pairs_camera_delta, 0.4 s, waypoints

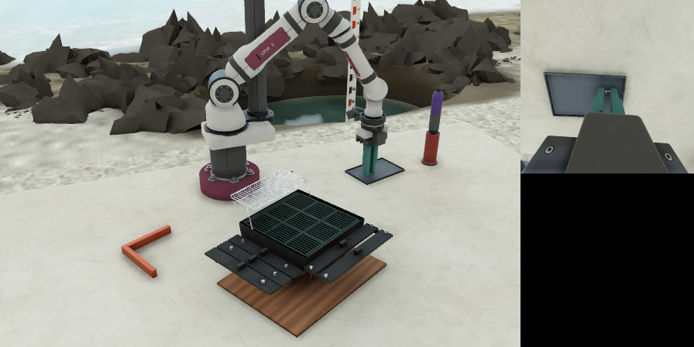R 311 -6 1590, 2 88 47, -86 26 -43, 11. Camera 773, -3 -88 -47

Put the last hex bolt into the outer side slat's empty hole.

position x=+1 y=+5 z=+4 rotation rx=+0.0 ry=-0.7 rz=-0.3 grip=-3
